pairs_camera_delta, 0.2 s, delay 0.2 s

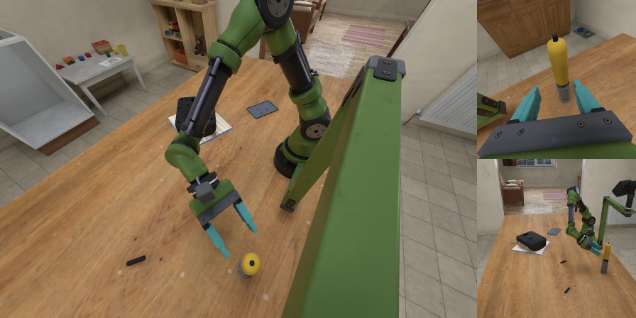R -1 171 345, 53 85 4, -77 51 -38, 65. Camera 537, 0 -59 -81

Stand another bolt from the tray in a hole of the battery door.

position x=+17 y=-65 z=+62 rotation rx=-1.5 ry=+1.2 rz=+5.2 grip=-17
